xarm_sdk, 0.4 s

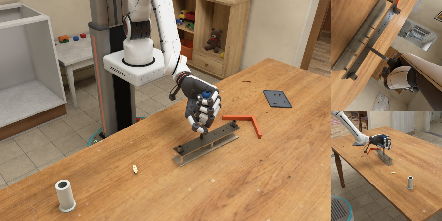R 712 -290 160, 53 -82 -21, 81 56 -15, 0, tips 49 91 145, 29 59 91, 8 55 92, -13 51 85, -32 49 81. Base. Camera 1178 -887 717, -60 58 -55, 69 72 1
arm.set_servo_cartesian([712.3, -290.3, 160.2, -144.4, 74.9, 159.2])
arm.set_gripper_position(0)
arm.move_thumb(49.4, 91.4, 145.3)
arm.move_index(29.2, 58.5, 90.9)
arm.move_middle(7.7, 55.1, 92.4)
arm.move_ring(-13.5, 50.8, 85.5)
arm.move_little(-31.7, 48.7, 80.7)
base.move(0.0, 0.0, 0.0)

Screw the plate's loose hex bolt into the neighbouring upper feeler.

arm.set_servo_cartesian([711.7, -291.7, 156.8, -141.9, 75.4, 161.6])
arm.move_thumb(49.0, 92.2, 144.9)
arm.move_index(30.0, 66.5, 83.9)
arm.move_middle(7.4, 64.3, 85.5)
arm.move_ring(-15.5, 59.8, 78.5)
arm.move_little(-32.5, 57.7, 71.6)
base.move(0.0, 0.1, 0.0)
